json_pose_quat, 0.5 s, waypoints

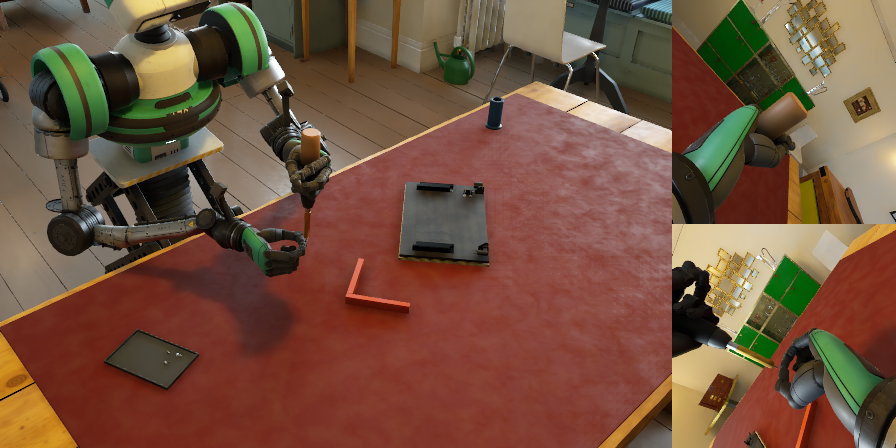R 569 9 914, 62 79 4, 79 -61 -6, 0, tips 18 39 106, 20 50 108, 7 44 70, -10 41 62, -21 40 57. L 605 -42 1095, 52 -85 1, -85 -52 5, 0, tips 14 -49 121, 23 -43 123, 5 -46 123, -9 -34 64, -21 -36 65. Base. Camera 1409 -653 1720, -62 54 -58, 66 75 0
{"right": {"position": [0.569, 0.009, 0.914], "rotation": [0.337, -0.631, -0.283, -0.639], "gripper": 0.000, "thumb": [0.018, 0.039, 0.106], "index": [0.020, 0.050, 0.108], "middle": [0.007, 0.044, 0.070], "ring": [-0.010, 0.041, 0.062], "little": [-0.021, 0.040, 0.057]}, "left": {"position": [0.605, -0.042, 1.095], "rotation": [0.364, 0.622, -0.325, 0.612], "gripper": 0.000, "thumb": [0.014, -0.049, 0.121], "index": [0.023, -0.043, 0.123], "middle": [0.005, -0.046, 0.123], "ring": [-0.009, -0.034, 0.064], "little": [-0.021, -0.036, 0.065]}, "base": [0.000, 0.000, 0.000]}

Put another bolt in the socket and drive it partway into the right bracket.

{"right": {"position": [0.545, -0.045, 0.899], "rotation": [0.305, -0.688, -0.309, -0.582], "thumb": [0.019, 0.054, 0.097], "index": [0.022, 0.037, 0.097], "middle": [0.006, 0.043, 0.070], "ring": [-0.010, 0.040, 0.063], "little": [-0.021, 0.040, 0.056]}, "left": {"position": [0.608, -0.033, 1.093], "rotation": [0.357, 0.627, -0.325, 0.612], "thumb": [0.009, -0.063, 0.114], "index": [0.018, -0.032, 0.117], "middle": [0.005, -0.034, 0.115], "ring": [-0.009, -0.037, 0.060], "little": [-0.021, -0.039, 0.059]}}
